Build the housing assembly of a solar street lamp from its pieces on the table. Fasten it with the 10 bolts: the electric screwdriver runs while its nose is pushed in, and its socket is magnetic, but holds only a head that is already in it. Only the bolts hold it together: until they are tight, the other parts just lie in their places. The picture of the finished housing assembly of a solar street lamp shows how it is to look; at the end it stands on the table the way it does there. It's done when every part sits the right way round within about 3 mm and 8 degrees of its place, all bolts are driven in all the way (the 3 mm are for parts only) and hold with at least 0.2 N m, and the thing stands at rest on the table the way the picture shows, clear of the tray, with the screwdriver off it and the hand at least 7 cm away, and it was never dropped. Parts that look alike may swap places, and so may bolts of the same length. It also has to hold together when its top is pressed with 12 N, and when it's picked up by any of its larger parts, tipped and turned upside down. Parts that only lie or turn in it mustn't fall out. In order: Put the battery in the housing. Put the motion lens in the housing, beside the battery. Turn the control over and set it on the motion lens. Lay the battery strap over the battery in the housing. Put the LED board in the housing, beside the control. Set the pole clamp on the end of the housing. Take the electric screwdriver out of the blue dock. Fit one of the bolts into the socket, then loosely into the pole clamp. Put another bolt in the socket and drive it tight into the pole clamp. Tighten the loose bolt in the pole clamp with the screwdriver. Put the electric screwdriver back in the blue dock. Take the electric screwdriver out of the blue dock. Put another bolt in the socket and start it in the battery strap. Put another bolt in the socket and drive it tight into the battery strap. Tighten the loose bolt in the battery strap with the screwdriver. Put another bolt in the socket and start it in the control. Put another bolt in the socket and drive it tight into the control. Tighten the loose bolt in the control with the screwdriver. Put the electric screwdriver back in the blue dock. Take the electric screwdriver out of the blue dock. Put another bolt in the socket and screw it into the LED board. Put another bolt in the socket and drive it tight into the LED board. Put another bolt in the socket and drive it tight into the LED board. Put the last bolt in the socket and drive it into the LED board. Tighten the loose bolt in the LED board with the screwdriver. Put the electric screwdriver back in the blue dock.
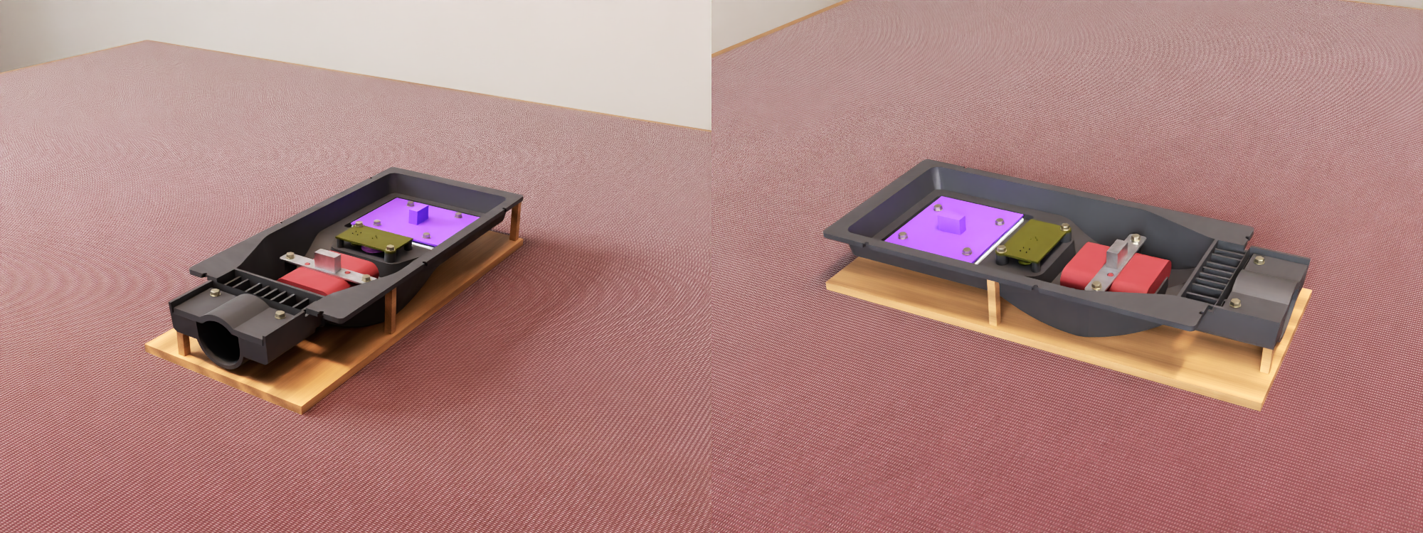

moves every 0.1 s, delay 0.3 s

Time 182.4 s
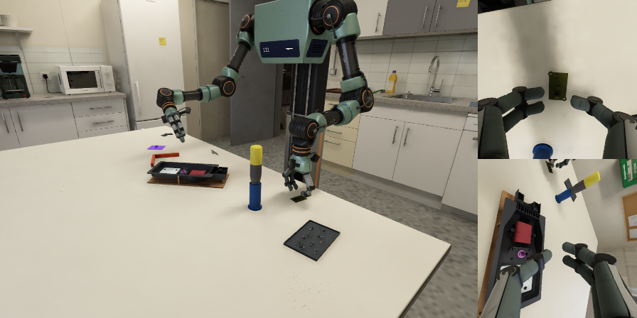C520 R444569508546550426499417444015t500483645i512516646m488515646e481527598 L552608457501600500546499411035t500527630i512475631m488475631e612533507

R501490499490496506500
R501493500493497504500
hold
hold
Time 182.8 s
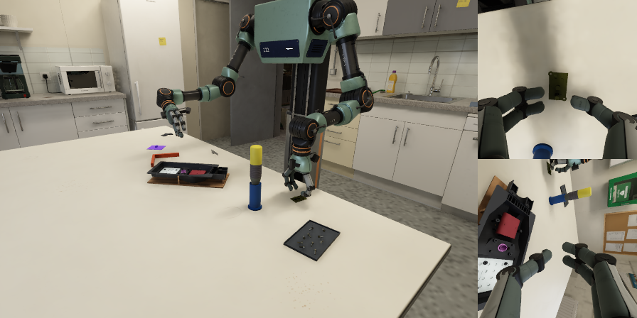C520 R444564506548540422515409462015t500483645i512516646m488515646e481527599 L552608457501600500546499411035t500527630i512475631m488475631e612533507

R501499501499500500500
hold
hold
hold
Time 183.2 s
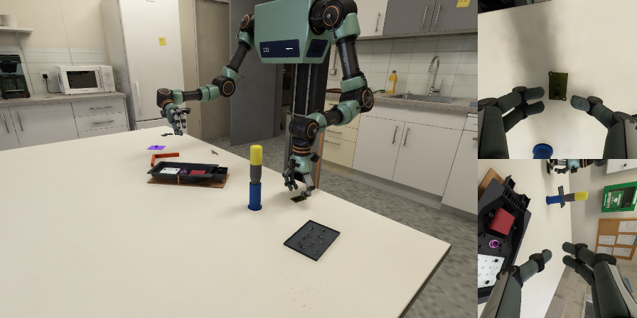C520 R444562506549537421520407468015t500483645i512516646m488515646e481527599 L552608457501600500546499411035t500527630i512475631m488475631e612533507

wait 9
L500500501
L500505501
L500510501
L500512501500500501500
L500511501
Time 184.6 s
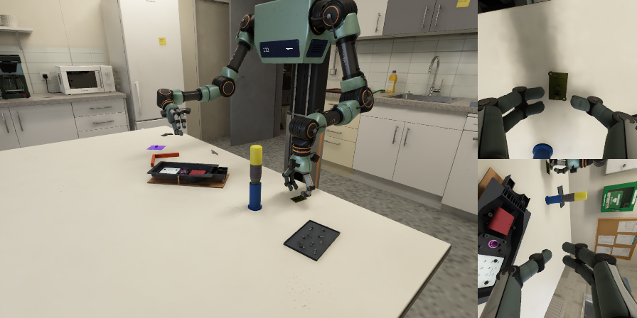C520 R444562506549537421520407469015t500483645i512516646m488515646e481527599 L552608457501600500546499411035t500527630i512475631m488475631e612533507

L500509501
L500508501
L501505501
hold
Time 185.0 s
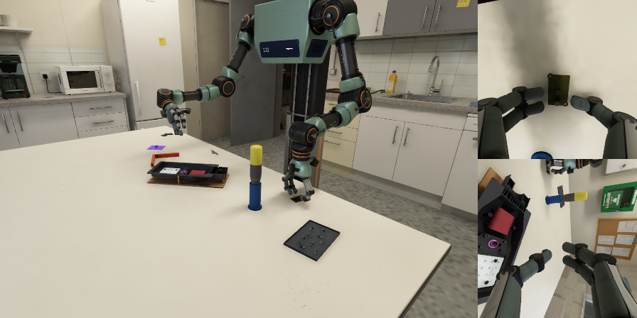C520 R444562506549537421520407469015t500483645i512516646m488515646e481527599 L552613457500600500546500411035t500527630i512475631m488475631e610534508

hold
hold
hold
hold
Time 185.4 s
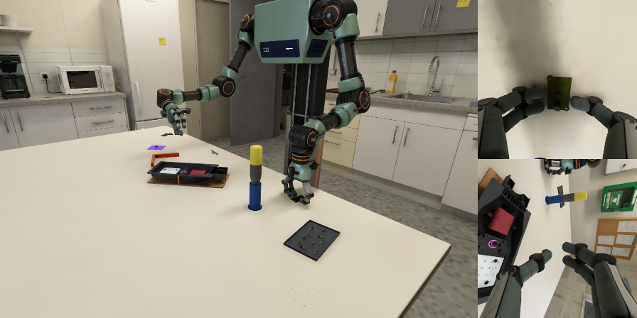C520 R444562506549537421520407469015t500483645i512516646m488515646e481527599 L552615457500600499546500411035t500527629i512475631m488475631e609534508

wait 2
Lt500494500i500505500m500505500
hold
Li500505500m500505500
Li500505500m500505500
Lt500501500i500505500m500505500
Lt500502500i500501500m500501500
Lt500500499i500500499m500500499
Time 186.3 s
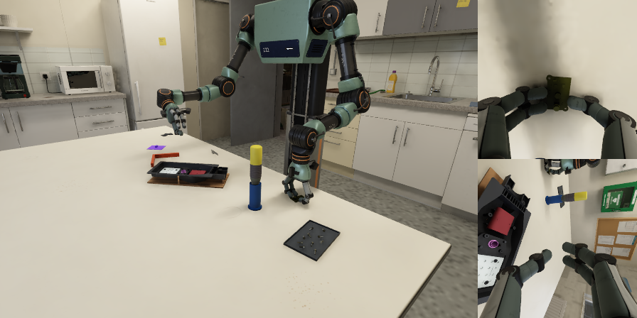C520 R444562506549537421520407469015t500483645i512516646m488515646e481527599 L552615457500600499546500411026t500522629i512479631m488479630e609534508

L501500500
Lt500497500i500502500m500502500
Lt500498500i500502500m500502500
hold
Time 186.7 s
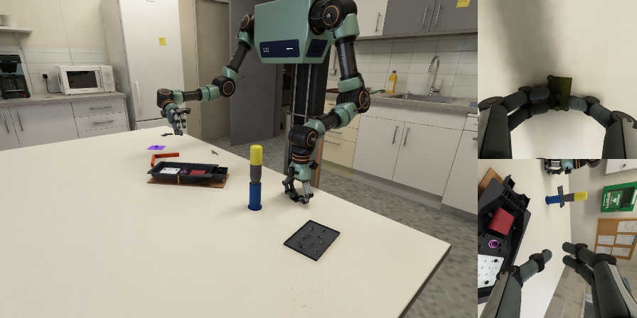C520 R444562506549537421520407469015t500483645i512516646m488515646e481527599 L552615458500600500546500411025t500523629i512481630m488481631e609534508

L501499500t500499500
hold
hold
L500498501
hold
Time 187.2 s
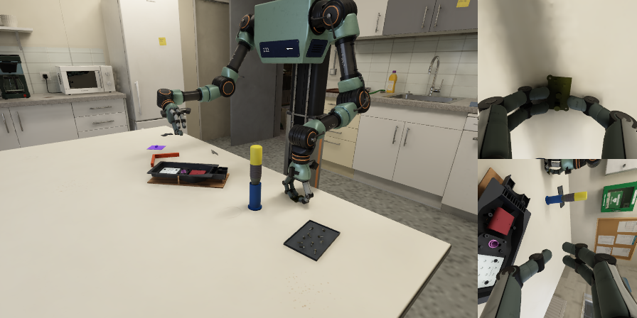C520 R444562506549537421520407469015t500483645i512516646m488515646e481527599 L552615457500600500546500411024t500522629i512481631m488481631e609534508

L500498501
L500498501
L500497501
Li500501500
L501498500
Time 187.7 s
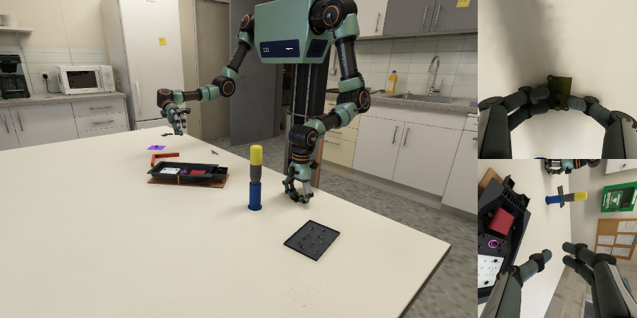C520 R444562506549537421520407469015t500483645i512516646m488515646e481527599 L552615457500600500546500411024t500522629i512481631m488481631e610534508

L501499500
hold
hold
hold
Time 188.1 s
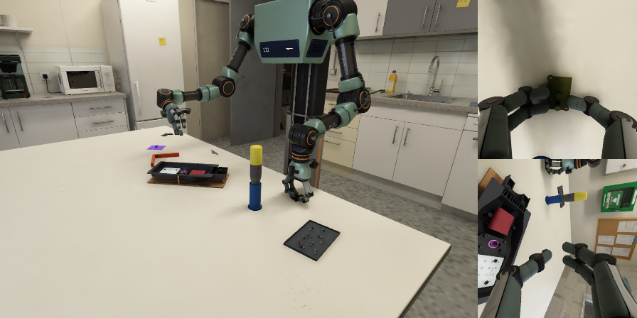C520 R444562506549537421520407469015t500483645i512516646m488515646e481527599 L552615457500600500546500411024t500522629i512481631m488481631e610534508

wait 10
R501499500
R506503492 L501493501
R512508482 L501487501
R518514471 L501481501
R521517465501500500500 L501480500
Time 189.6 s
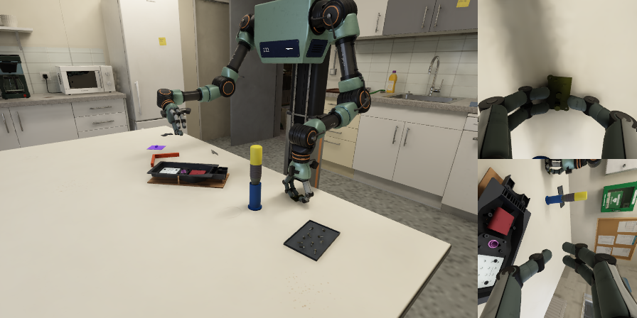C520 R444562506549537421520407469015t500483645i512516646m488515646e481527599 L552614457500600500546500411024t500522629i512481631m488481631e610534508

R521516465 L501478500
R517514471 L500477501
R512510480 L500477502
R508507488 L499478504
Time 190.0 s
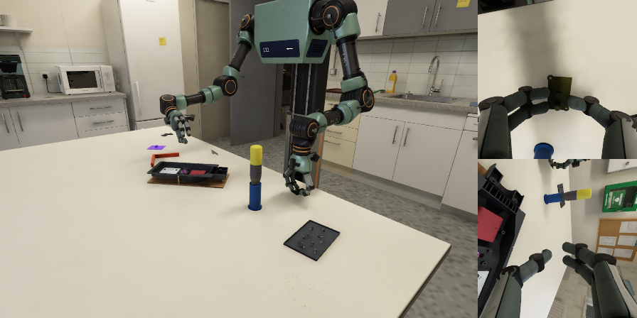C520 R450568495549537421519407469015t500483645i512516646m488515646e483526591 L552608457500600499546500411024t500522629i512481631m488481631e612533507

R504503495 L497480507501500501500
R502500499 L495482511502500502500
L493486514502499503500
R501499501 L491491516502499504500
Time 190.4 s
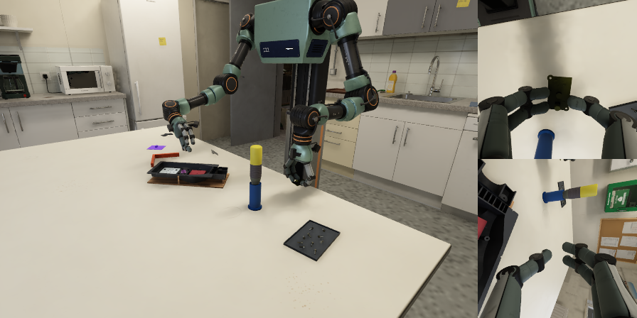C520 R455573486549537421519407468015t500483645i512516646m488515646e484523584 L552599458500600500546500411024t500522629i512482631m488481631e615532505

L490495518503499505500
L489497518503499505500
L490498518503499505500
L490499519503498505500
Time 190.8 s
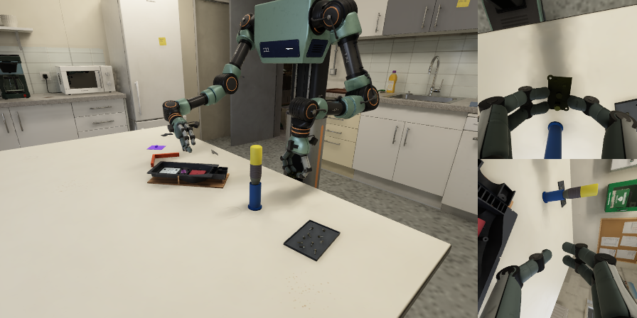C520 R456573485549537421519407468015t500483645i512516646m488515646e484523583 L549594464495600503546505411024t500522629i512482631m488481631e616532507

L491497519503498505500
L491496519503498505500
L490496519503498505500
R500499501 L490496519503498505500
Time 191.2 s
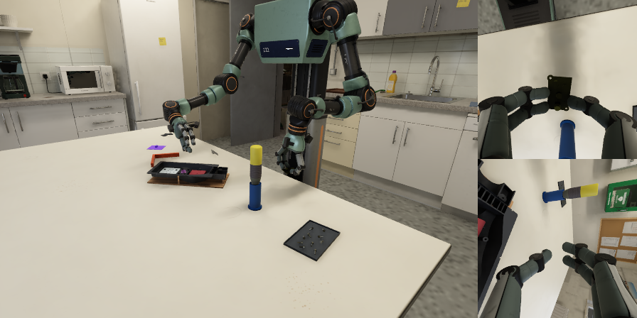C520 R456573485549537421519407468015t500483645i512516646m488515646e484523583 L544593471488599507548512413024t500522629i512482631m488481631e616533511

L489495519504498505500
L489493518504498505500
L489493518504497505500
L489492517504496505500
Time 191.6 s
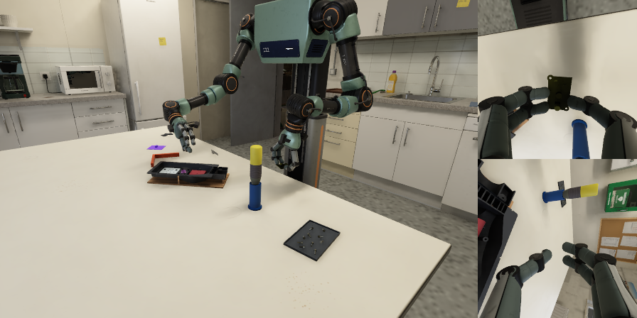C520 R456573485549537421519407468015t500483645i512516646m488515646e484523583 L540592478482598510549518415024t500522629i512482631m488481631e616534517

L487492515504495505500
L486492514504494505500
L484494512505492504500
L483495510506492503500
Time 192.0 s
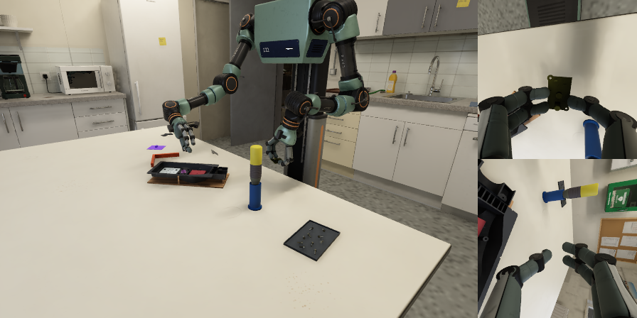C520 R455573485549537421519407468015t500483645i512516646m488515646e484523583 L535589486474595515551527419024t500522629i512482631m488481631e615534522

L481497507506491503500
L480498505506490502500
L479500503506489501500
L480501500506490500500
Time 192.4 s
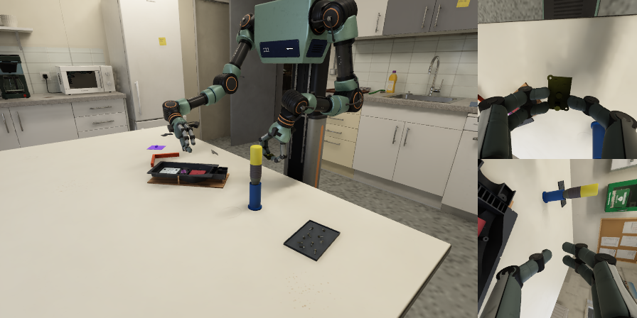C520 R455573485549537421519407468015t500483645i512516646m488515646e484523583 L528587491468593519558535427024t500522629i512482631m488481631e611535526

L480502497506489499500
L480502495506489498500
L481503494505490498500
L482504494505490498500
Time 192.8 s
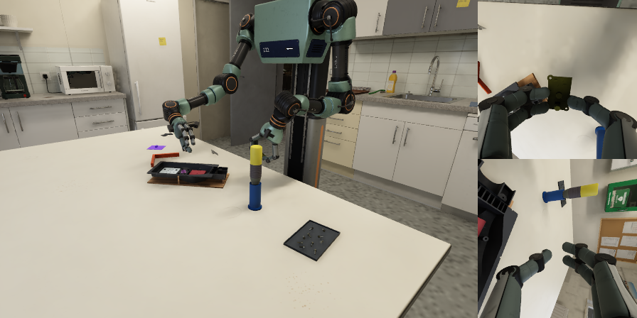C520 R455573485549537421519407468015t500483645i512516646m488515646e484523583 L519587492464591522568542440024t500522629i512482631m488481631e604537527

L482505493505490498500
L482504492505490497500
L484504492504491497500
L484504492504491497500
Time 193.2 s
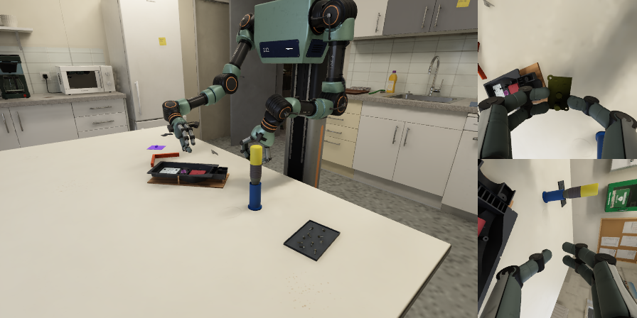C520 R455573485549537421519407468015t500483645i512516646m488515646e484523583 L511589489464590524577544454024t500522629i512482631m488481631e595538525

L485504492504491497500
L485503492504492497500
L485501492504492497500
L484499492504492497500
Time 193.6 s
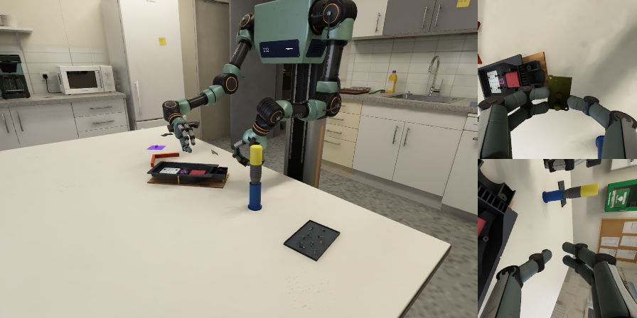C520 R455573485549537421519407468015t500483645i512516646m488515646e484523583 L504591486465590525584542467024t500522629i512482631m488481631e587538521

L484498492505492496500
L484499492504492496500
L484498493504492496500
L484497494504492496500
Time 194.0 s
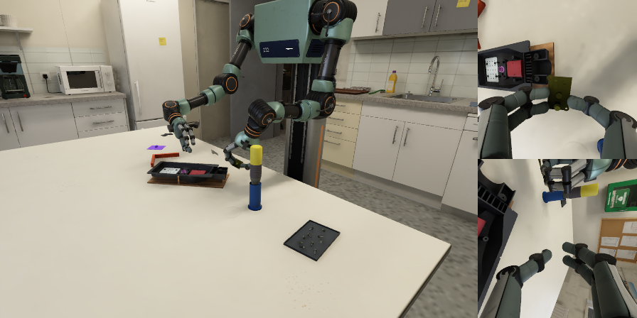C520 R455573485549537421519407468015t500483645i512516646m488515646e484523583 L498592483466590527589540478024t500522629i512482631m488481631e580537517

L484496495504492496500
L485496494504492496500
L485495493504492496500
L485494493504492496500
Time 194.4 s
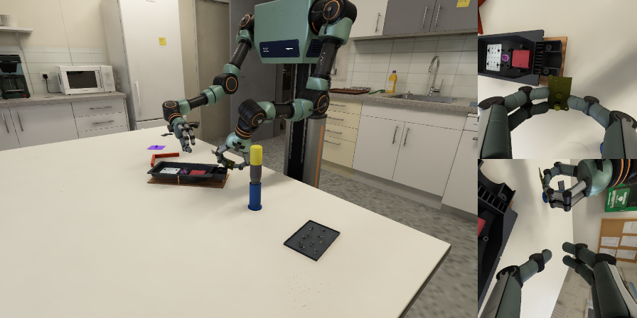C520 R455573485549537421519407468015t500483645i512516646m488515646e484523583 L490591480469590529594534493024t500522629i512482631m488481631e572535512

L485494495503492496500
L485494496503492496500
L485493496504492496500
L485492496504493496500
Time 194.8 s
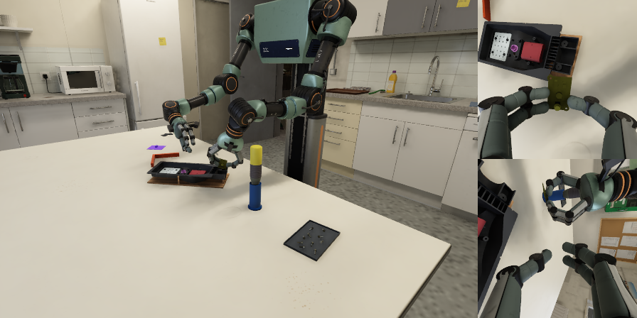C520 R455573485549537421519407468015t500483645i512516646m488515646e484523583 L484589478471591531596529505024t500522629i512482631m488481631e565532508

L485491496503493496500
L486490497503493496500
L486489497503492496500
L486489497503492495500
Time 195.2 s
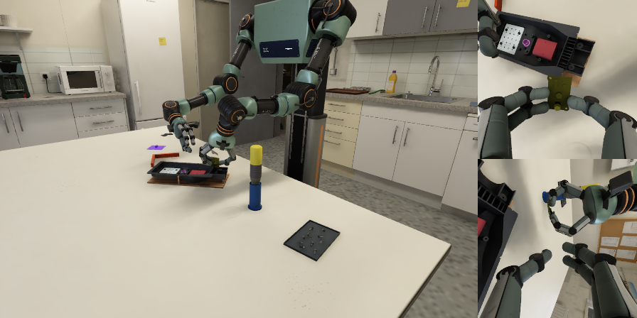C520 R455573485549537421519407468015t500483645i512516646m488515646e484523583 L478587476473591533596523516024t500522629i512482631m488481631e557528504

L487489498503492495500
L487488498503493495500
L487488498503493495500
L487487498503493495500
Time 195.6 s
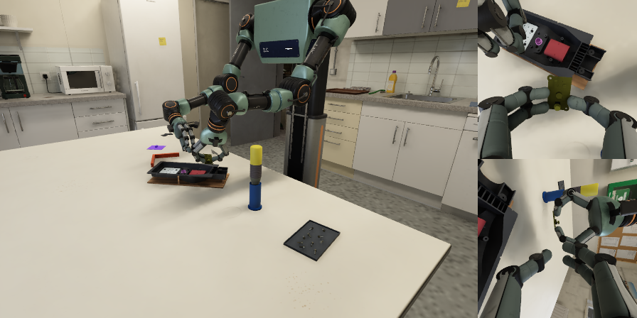C520 R455573485549537421519407468015t500483645i512516646m488515646e484523583 L471583475476591534595514528024t500522629i512482631m488481631e551524501

L487486498503492495500
L488487498502493495500
L489493501502494496500
L490501504502494496500
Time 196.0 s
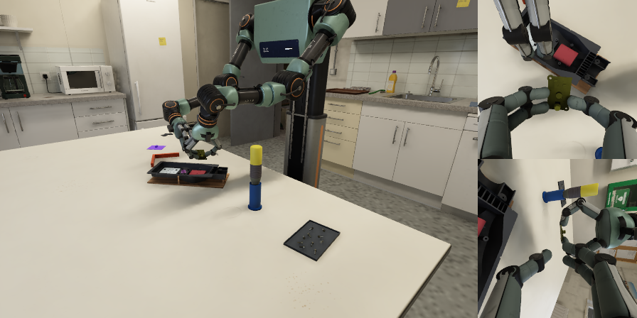C520 R455573485549537421519407468015t500483645i512516646m488515646e484523583 L465578474480591536592505538024t500522629i512482631m488481631e544518497

L493507506
L496508505
L500506504
hold
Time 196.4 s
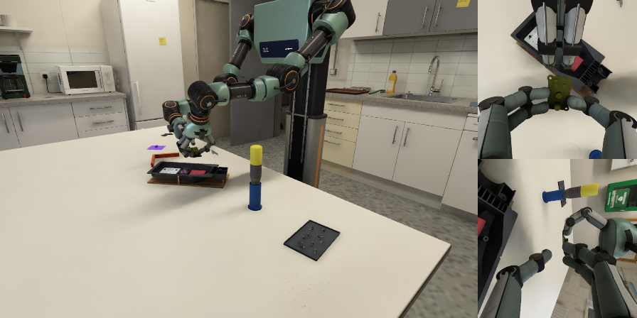C520 R455573485549537421519407468015t500483645i512516646m488515646e484523583 L460577475482591537589498546024t500522629i512482631m488481631e538512495

hold
hold
hold
hold
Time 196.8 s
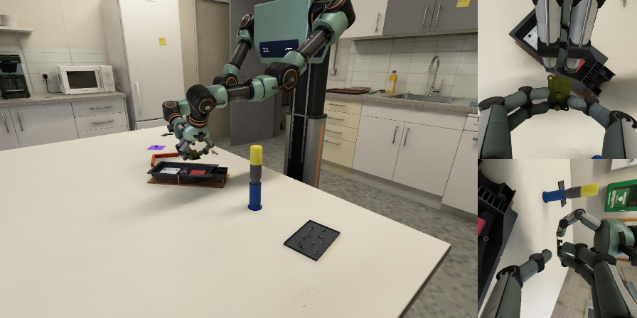C520 R455573485549537421519407468015t500483645i512516646m488515646e485523583 L460579476482591537589498546024t500522629i512482631m488481631e537510495

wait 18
R505501496500501501500
R509503491501502502500
R510503489
R508503490
hold
R502500499
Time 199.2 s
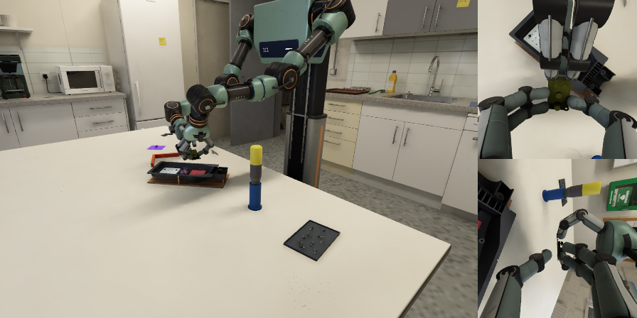C520 R457574482547539421520408467015t500483645i512516646m488515646e486524582 L460579476482591537589498546024t500522629i512482631m488481631e537510495

hold
Rt500505500i500496500m500496500
hold
Rt500505500m500495500
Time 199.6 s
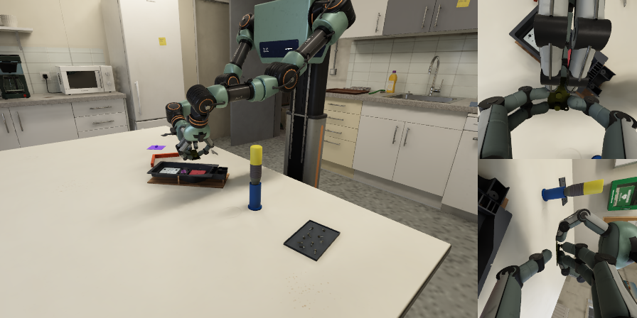C520 R459575480547539421520408467015t500483645i512516646m488515646e487523580 L460579476482591537589498546024t500522629i512482631m488481631e537510495

Rt500505500i500496500m500495500
Rt500505500i500496500m500495500
Rt500505500i500496500m500495500
Rt500500499i500496500m500495500
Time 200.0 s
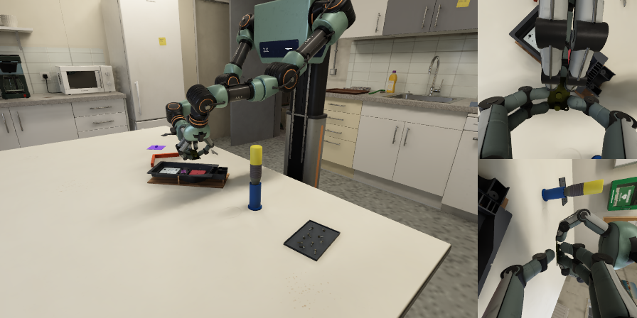C520 R459575480547539421520408467006t500488645i512512646m488511646e487523580 L460579476482591537589498546024t500522629i512482631m488481631e537510495

Rt500499500i500496501m500500499
Rt500502499i500501500m500498499
Rt500507498i500499499m500497499
Rt500508497i500498498m500495498
hold
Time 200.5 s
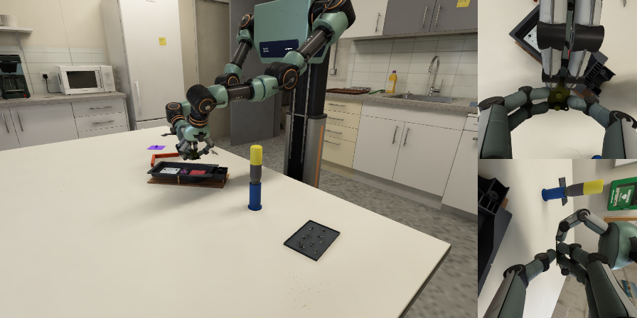C520 R458575480547539421520408467001t500490646i512507647m488508647e487523580 L460579476482591537589498546024t500522629i512482631m488481631e537510495

Rm500494498
hold
Rm500495498
hold
Lt500499499
Lm500501500
Lt500501500i500499500m500499500
Lt500502500i500498500m500498500
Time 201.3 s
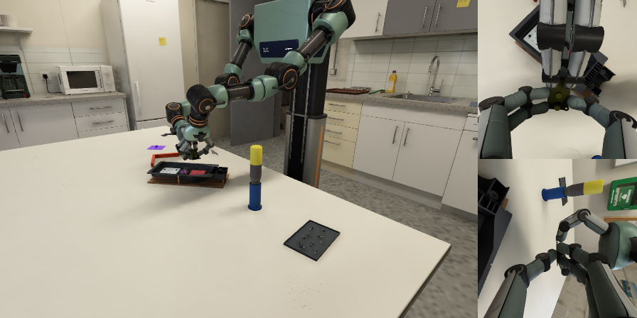C520 R458575480547539421520408467000t500492645i512507646m488508647e487523580 L460579476482591537589498546024t500522629i512482631m488481631e537510495

Lt500504500i500496500m500496500
R501499501t500505498i500497499 Lt500505501i500495500m500495500
Lt500503500i500495500m500495500
Lt500501500m500497500
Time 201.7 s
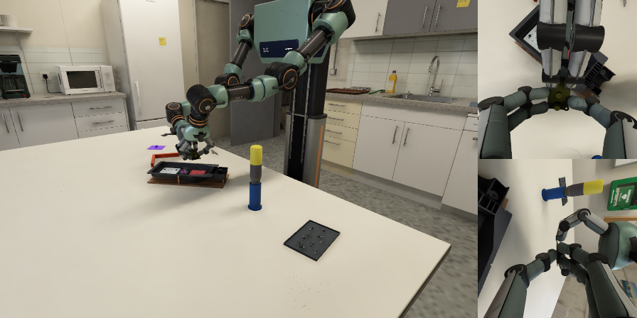C520 R459575480547539421520408467000t500492645i512508646m488508647e487523580 L460579476482591537589498546026t500523629i512480631m488480631e537510495

hold
Lt500499500
L501498500
L502493498
L504486496
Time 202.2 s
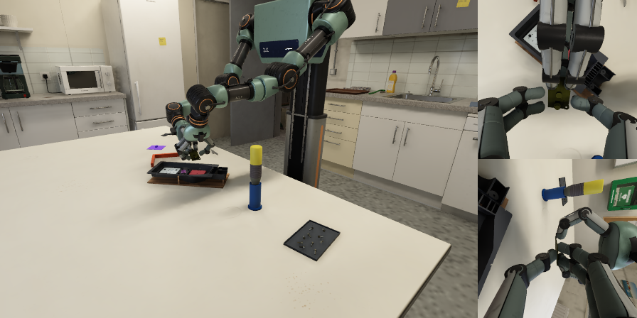C520 R459575480547539421520408467000t500492645i512508646m488508647e487523580 L460579476482591537589498546035t500527629i512475631m488475631e537510495

L506480494
L507478493
L507476491
L508474490
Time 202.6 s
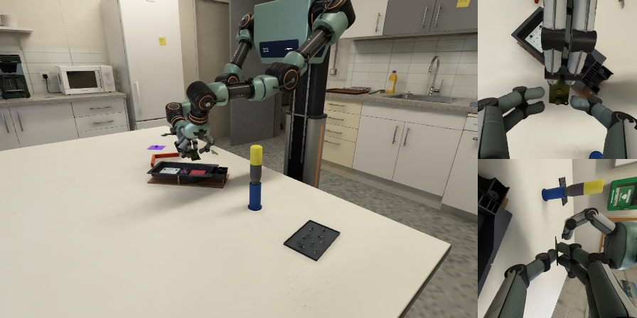C520 R458575480547539421520408467000t500492645i512508646m488508647e486523580 L460576474482591537589498546034t500526629i512475631m488475631e538511495

L506477492
L504484495
L502491499
hold
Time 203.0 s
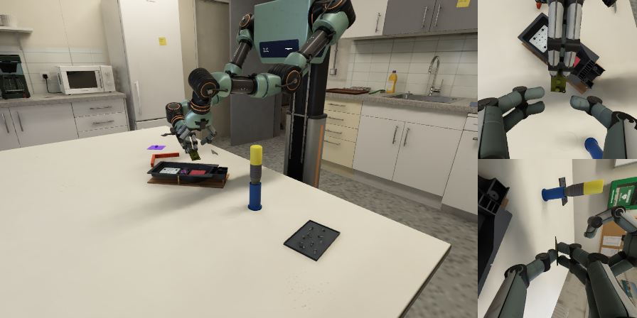C520 R459575480547539421520408467000t500492645i512508646m488508647e486523580 L463566470482591537589499546034t500526629i512475631m488475631e539512493

hold
hold
L501499501
hold
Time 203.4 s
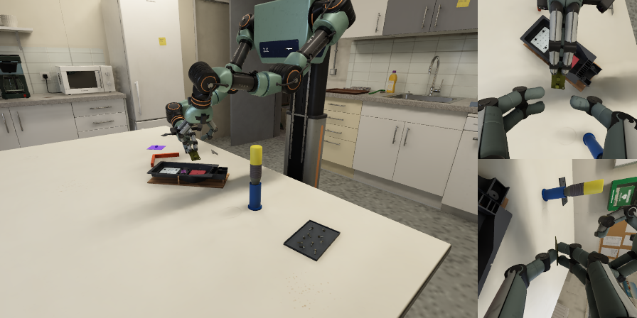C520 R458575480547539421520408467000t500492645i512508646m488508647e486523580 L463563469482591537589498546034t500526629i512475631m488475631e540511492

R501499501501501498500 Lt500501500
R501499501503504494500
R500498501507507488500
R501499501511510481500
R501498500514514473500
R501499500517518467500
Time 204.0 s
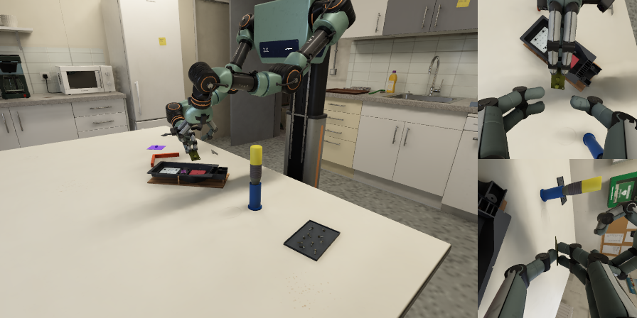C520 R458575480546539420516408465000t500492645i512508646m488508647e487523581 L463563469482591537589498546034t500527629i512475631m488475631e540511492

R500498501520520463500i500496498
R501499501521521461500
R501499501521521460500
R501499501521521460500i500497499
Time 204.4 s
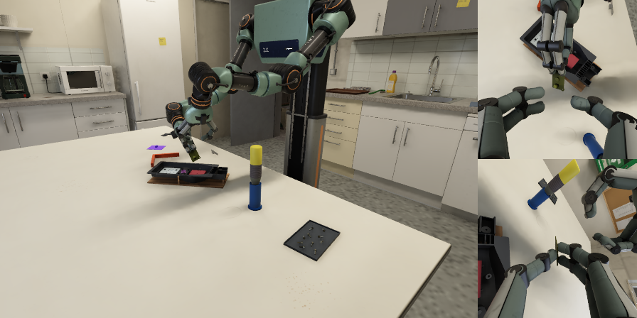C520 R458574480544537418470421447000t500492645i512508646m488508647e486523580 L463563469482591537589498546035t500527629i512475631m488475631e540511492

R501498501521521461500
R501499501522521460500
R501499501522521460500
R501499501521521461500
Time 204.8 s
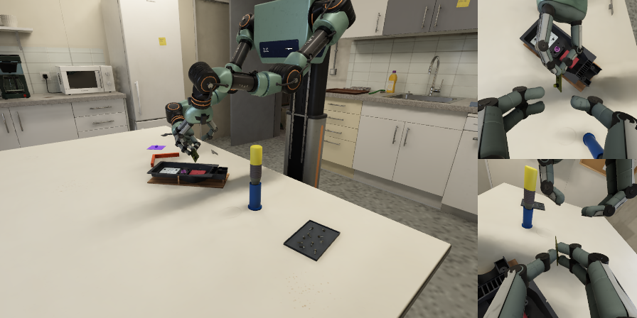C520 R458573479541537417421469447000t500492645i512507646m488508647e486523580 L463563469482591537589498546035t500527629i512475631m488475631e540511492

R501499501521522460500
R502499501521522460500
R501498501521521461500
R501498501521520461500
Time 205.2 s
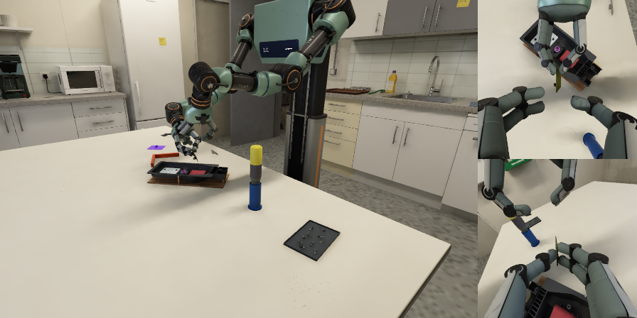C520 R457573478538540417409531474000t500492645i512507646m488508647e486522580 L463563469482591537589498546035t500527629i512475631m488475631e540511492

R501498501520520463500 L500503503
R501499501518518467500 L497512509501501501500
R501499501515515473500 L495519514
R501499501510511480500m500494498 L496518513501501501500
